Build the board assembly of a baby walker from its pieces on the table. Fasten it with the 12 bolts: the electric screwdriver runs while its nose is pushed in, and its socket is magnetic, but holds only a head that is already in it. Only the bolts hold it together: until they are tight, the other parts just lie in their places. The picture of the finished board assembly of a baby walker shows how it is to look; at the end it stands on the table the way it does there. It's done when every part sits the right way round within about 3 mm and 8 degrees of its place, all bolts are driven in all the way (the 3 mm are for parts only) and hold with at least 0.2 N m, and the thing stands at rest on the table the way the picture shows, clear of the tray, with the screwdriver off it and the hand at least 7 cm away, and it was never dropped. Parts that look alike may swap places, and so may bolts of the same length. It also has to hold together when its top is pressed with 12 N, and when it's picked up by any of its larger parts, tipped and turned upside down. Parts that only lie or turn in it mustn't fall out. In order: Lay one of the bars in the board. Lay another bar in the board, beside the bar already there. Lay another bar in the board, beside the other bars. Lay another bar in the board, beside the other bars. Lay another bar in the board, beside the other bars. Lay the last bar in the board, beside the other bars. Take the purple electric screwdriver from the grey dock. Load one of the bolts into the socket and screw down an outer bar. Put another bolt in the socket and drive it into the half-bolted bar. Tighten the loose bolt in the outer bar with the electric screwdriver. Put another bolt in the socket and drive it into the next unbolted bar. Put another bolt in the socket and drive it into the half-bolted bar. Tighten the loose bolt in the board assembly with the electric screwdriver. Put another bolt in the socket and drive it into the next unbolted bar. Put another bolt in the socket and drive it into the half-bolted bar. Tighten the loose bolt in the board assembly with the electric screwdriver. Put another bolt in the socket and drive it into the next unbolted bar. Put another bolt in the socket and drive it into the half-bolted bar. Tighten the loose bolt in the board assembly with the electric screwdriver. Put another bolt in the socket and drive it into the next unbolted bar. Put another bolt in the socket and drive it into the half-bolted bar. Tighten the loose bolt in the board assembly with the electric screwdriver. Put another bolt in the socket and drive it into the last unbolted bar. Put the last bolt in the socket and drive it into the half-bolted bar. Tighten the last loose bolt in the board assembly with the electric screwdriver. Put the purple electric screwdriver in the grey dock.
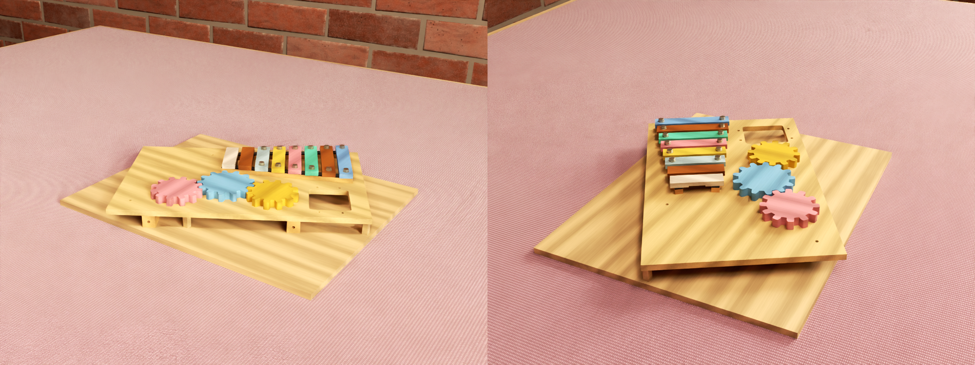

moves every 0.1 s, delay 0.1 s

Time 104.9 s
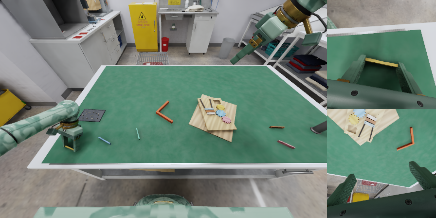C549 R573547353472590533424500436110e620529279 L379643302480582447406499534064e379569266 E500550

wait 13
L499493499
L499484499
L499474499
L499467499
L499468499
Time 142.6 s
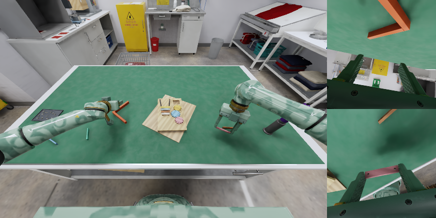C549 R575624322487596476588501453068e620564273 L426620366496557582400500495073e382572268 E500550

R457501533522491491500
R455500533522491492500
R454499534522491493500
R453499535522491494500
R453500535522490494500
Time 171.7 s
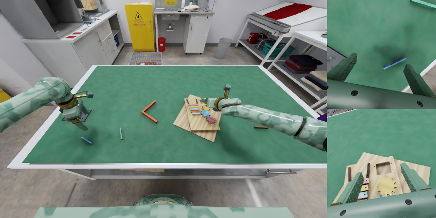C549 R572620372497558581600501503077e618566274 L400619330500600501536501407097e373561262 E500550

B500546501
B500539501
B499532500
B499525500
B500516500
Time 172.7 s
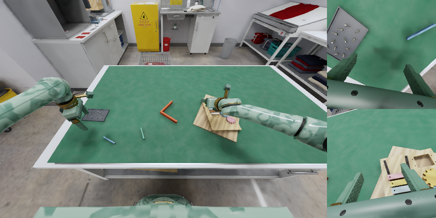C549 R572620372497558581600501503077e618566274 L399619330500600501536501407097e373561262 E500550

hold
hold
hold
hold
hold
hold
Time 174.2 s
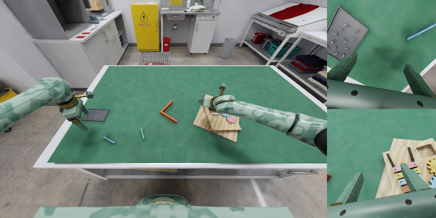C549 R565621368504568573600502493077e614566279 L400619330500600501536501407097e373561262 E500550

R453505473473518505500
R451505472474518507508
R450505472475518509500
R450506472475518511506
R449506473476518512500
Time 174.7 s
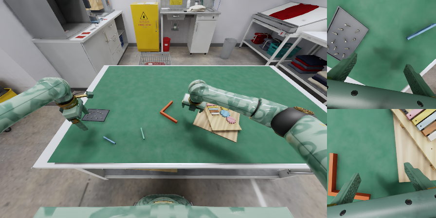C549 R537625352510596526590503457096e588567296 L400619330500600501536501407097e373561262 E500550

R448507473477518514500
R448508474479518516500
R447509475480518518500
R446510477481517519500
R448510479483517519504
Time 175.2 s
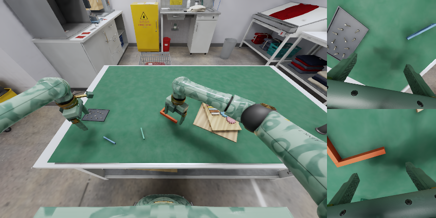C549 R511629340486598489571502430096e574570299 L400619330500600501536501407097e373561262 E500550

R451508481486516519500
R454505483488515519500
R456505484489515519500e492520488
R460505486491514517504
R469505489493511514500
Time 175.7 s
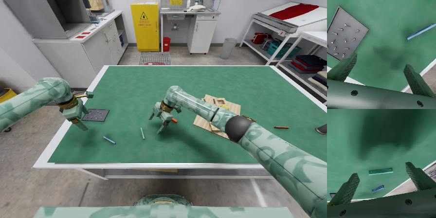C549 R482634329445579473545500410100e564583293 L400619330500600501536501407097e373561262 E500550

R480503493496508510497
R492501497
hold
hold
hold
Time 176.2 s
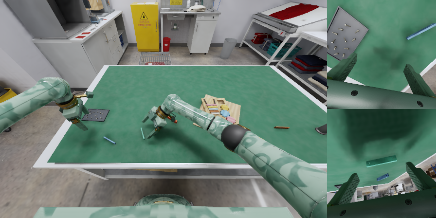C549 R475635326434571475536500407097e563586290 L400619330500600501536501407097e373561262 E500550

hold
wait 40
R497504498
R492510496500501500500
R491512495
R493511495
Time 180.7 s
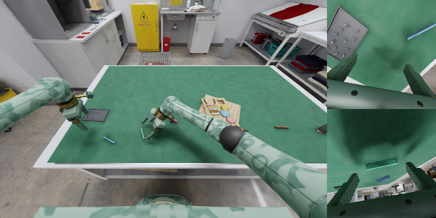C549 R473638325434571475535500406097e560588289 L400619330500600501536501407097e373561262 E500550

R495509496
R495509497
R496506498
R498502499
hold
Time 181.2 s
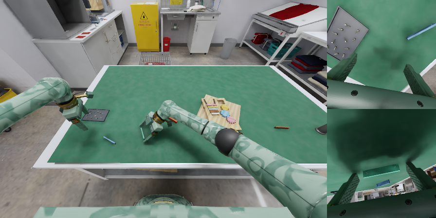C549 R470642324434571475535500406097e557589288 L400619330500600501536501407097e373561262 E500550

hold
R500499500500500500460
R500499500500500500460
R500499499500500500460
R501500499500500500460
R501500500500500500490
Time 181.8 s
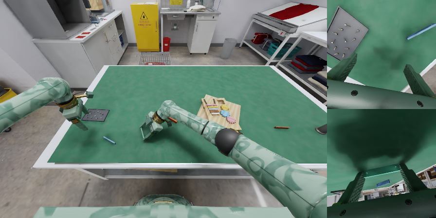C549 R470642324434571475535500406073e557589288 L400619330500600501536501407097e373561262 E500550

R500500500500500500490
R500500500500500500490
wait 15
R500493500
R501481500
R505469501501499499500
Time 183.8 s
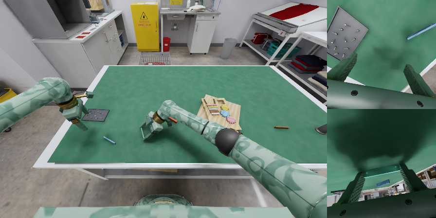C549 R470640324434571475535500406073e559588289 L400619330500600501536501407097e373561262 E500550

R511462503502496497500
R523466508504492492500
R539480514507488486500
R551491519509485484500
R556496523510484483500
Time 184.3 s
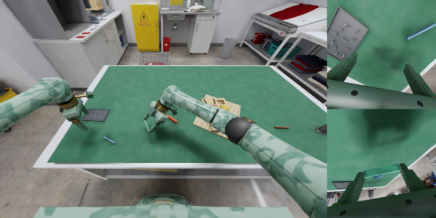C549 R484625329449582474547502412073e568577296 L400619330500600501536501407097e373561262 E500550

R555498523511484482500
R553499522512484482500
R553500522514483483500
R553500523515483485500
R554499524515484486500
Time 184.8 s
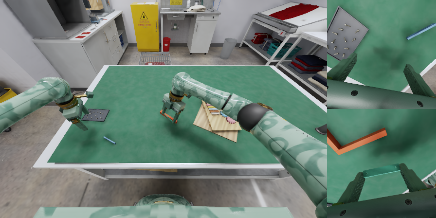C549 R513625341484598486572502431073e576568299 L400619330500600501536501407097e373561262 E500550

R552499525516484487500e525491497
R550500525517485488500
R550500524518485489500
R550500524519484490500
R550500526519484491500
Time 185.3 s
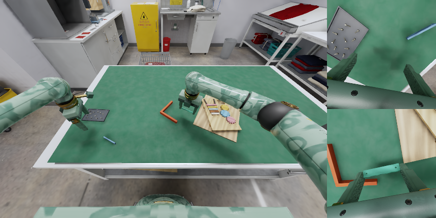C549 R538625354504599512588502453073e588566297 L400619330500600501536501407097e373561262 E500550

R550501528519484493500
R549502528520484495500
R548503527521485496500
R547503526521485497500
R543504523520485497500
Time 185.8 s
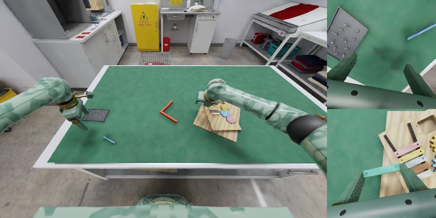C549 R565626369507587549598502483073e606568285 L400619330500600501536501407097e373561262 E500550

R536505519518487498500
R525510513512491499500
R511517506506496500500
R502516501
R499508499
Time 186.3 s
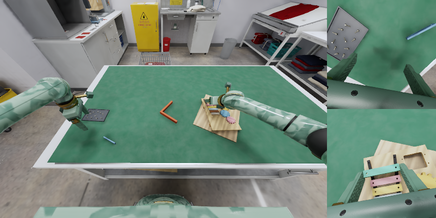C549 R582632378498571570600500503073e613571277 L400619330500600501536501407097e373561262 E500550

hold
hold
R500500500
hold
hold
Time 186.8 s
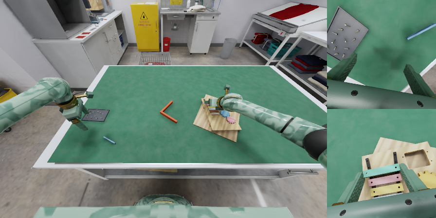C549 R581633378498571571600500503073e613572277 L400619330500600501536501407097e373561262 E500550

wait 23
R500502500
R501506500
R502507500
R501506500
R500504500
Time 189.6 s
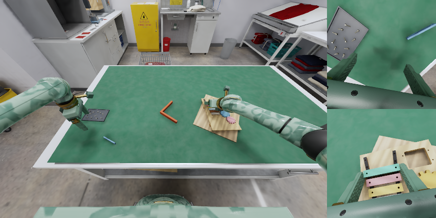C549 R582635378498571570600500502073e612572277 L400619330500600501536501407097e373561262 E500550

hold
hold
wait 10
R501499499
R501499498
hold
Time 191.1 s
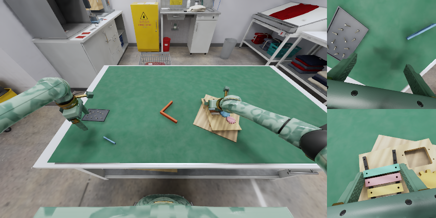C549 R582636378498571570600500502073e611573277 L400619330500600501536501407097e373561262 E500550

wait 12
R501500500
R501500501
hold
hold
hold
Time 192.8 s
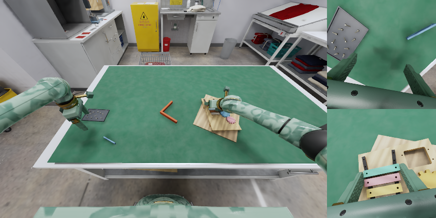C549 R582636378498571570600500502073e611573277 L400619330500600501536501407097e373561262 E500550

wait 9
R500499499499499500500
hold
R500500500500500500500
hold
hold
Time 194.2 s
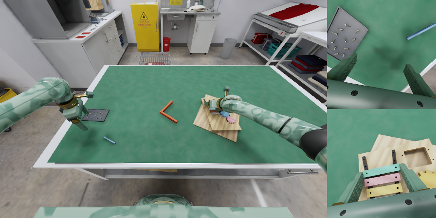C549 R582636378498571570600500503073e611573277 L400619330500600501536501407097e373561262 E500550

R500499499
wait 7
R500499500500500500514
R500499500500500500509
hold
hold
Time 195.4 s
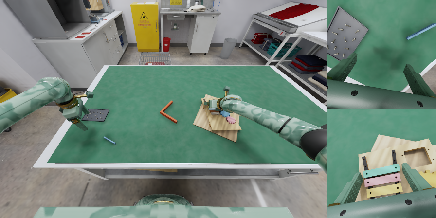C549 R582636378498571570600500503082e612572277 L400619330500600501536501407097e373561262 E500550

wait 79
R500499499
R499490499
R499478498
R500469497
R500464497
R500461497
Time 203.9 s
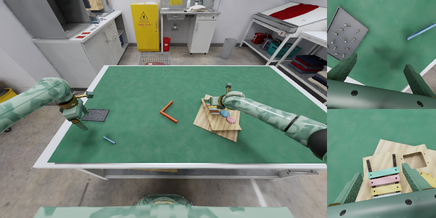C549 R582628377498571570600500503082e615569277 L400619330500600501536501407097e373561262 E500550

R500458497
R501454498
R502453499
R502459500
R500469501
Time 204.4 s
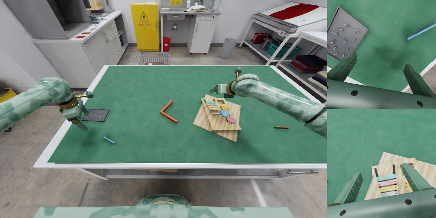C549 R583604376498571570600500503082e620559275 L400619330500600501536501407097e373561262 E500550

R500482502
hold
hold
hold
R500499499
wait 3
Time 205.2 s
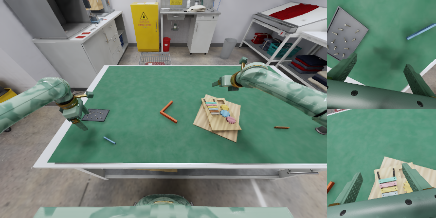C549 R582596377498571570600500503082e621556276 L400619330500600501536501407097e373561262 E500550

B500499500
B500495500
B500490500
B500484500
B500478500
B500473500
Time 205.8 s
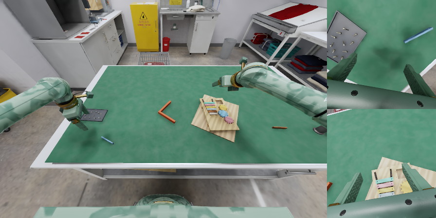C549 R583596377498571570600500503082e623556276 L400619330500600501536501407097e375561262 E500550

B500467500
B501462500
B501458500
B500454499
B500450499
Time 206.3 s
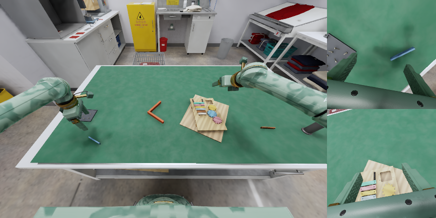C549 R583596377498571570600500503082e624556276 L400619330500600500536501407097e376561262 E500550

B501446500
R501500500 B501442500
B500440500
B500438500
B501437500
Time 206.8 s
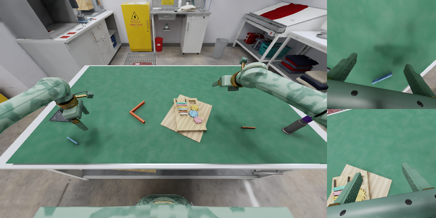C549 R583596377498571570600500503082e621556276 L400619329500600500536501407097e373561262 E500550

B501437499
B500435499
B500435500
B501436500
B501437500
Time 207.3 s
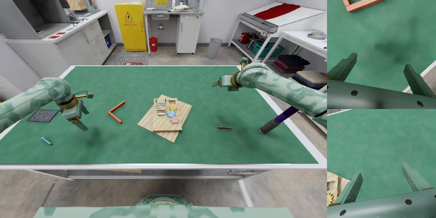C549 R583596377498571570600500503082e621556276 L400619330500600501536501407097e373561262 E500550

B500439500
B500441500
B500444499
B501447499
B501450500
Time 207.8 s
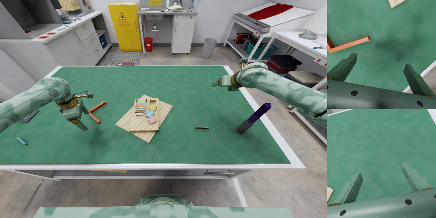C549 R583596377498571570600500503082e621556276 L400619330500600501536501407097e373561262 E500550

B500454500
B500459500
B500463500
B500468500
B501474500
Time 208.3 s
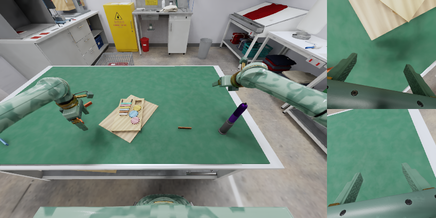C549 R583596377497571570600500503082e621556276 L400619330500600501536501407097e373561262 E500550

B501479500
B500485500
B500490500
hold
hold
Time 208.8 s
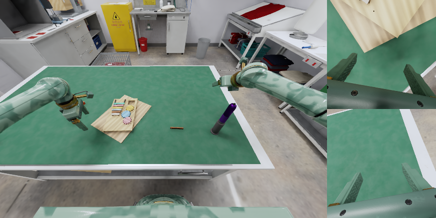C549 R583596377497571570600500503082e621556276 L400619330500600501536501407097e373561262 E500550

hold
hold
hold
hold
hold
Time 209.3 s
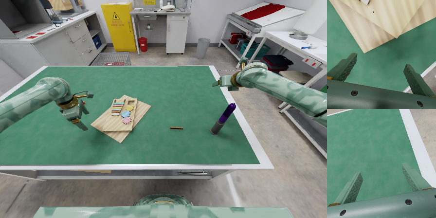C549 R583596377498571570600500503082e621556276 L400619330500600501536501407097e373561262 E500550

hold
hold
hold
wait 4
L507498500500498499500
L519495501501495498500
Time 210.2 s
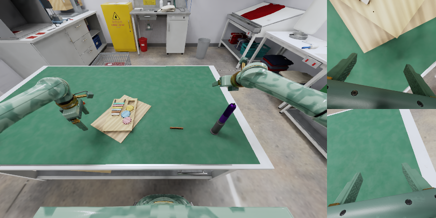C549 R583596377498571570600500503082e621556276 L401619330500600501537500407097e374561262 E500550

L532491503502492497500
L542487505502488496500
L548486505503486496500
L551488506503486496500
L553491506503486495505
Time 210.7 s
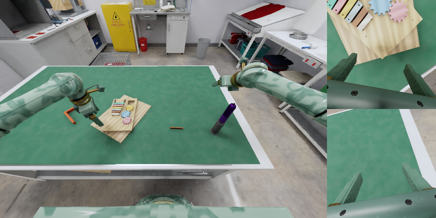C549 R583596377498571570600500503082e621556276 L421614332505600506555502416097e377562268 E500550

L554492507503486495500
L553494507504486495500
L552498507504486495500
L551501506504485496500
L553504505505485496500
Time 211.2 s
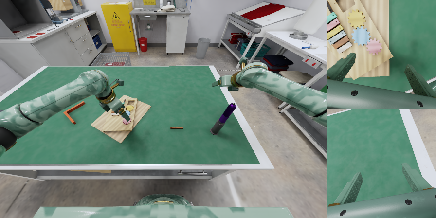C549 R583596377498571570600500503082e621556276 L453612336511598516577501437102e391566282 E500550

L553506504505486496500
L551509504505486497500e535516516
L551511504505486497500
L551513505505486497500
L549515505506486498500
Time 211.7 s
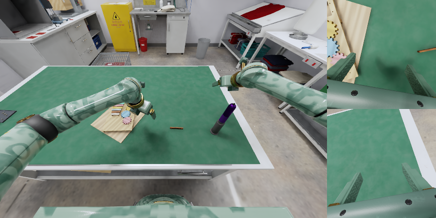C549 R583596377498571570600500503082e621556276 L482617339511595527592501460102e411573292 E500550

L549517505506487498500
L547520505505487498500
L546522505505487498500
L545523506506488499500
L543524507506488499500
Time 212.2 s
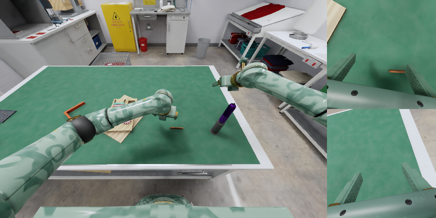C549 R583596377498571570600500503082e621556276 L506627342506593537598501482102e432579295 E500550

L537522505505489499500
L528518501504492499500
L517512499503496499500
L506505499
L500501500
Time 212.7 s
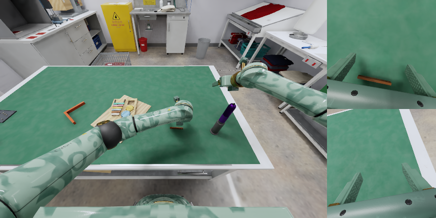C549 R583596377498571570600500503082e621556276 L522636344501590544600500497102e454582291 E500550

L499500500500500500500
hold
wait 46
L499499499
L490496500
L478493500
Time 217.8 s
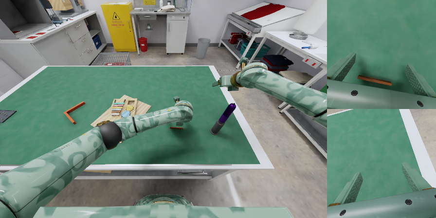C549 R583596377497571570600500503082e621556276 L520636344501590544600500497102e452583292 E500550

L466490500
L459488499e459500503
L454488499
L452488500
L451488500
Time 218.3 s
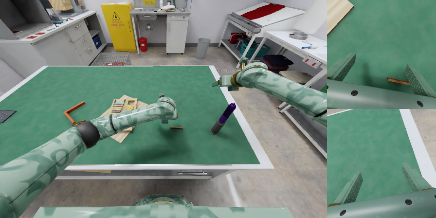C549 R583596377497571570600500503082e621556276 L497629344502589545600500497102e430583292 E500550

L451488499
L451490499e456490492
L449491499
L449493499
L449496497
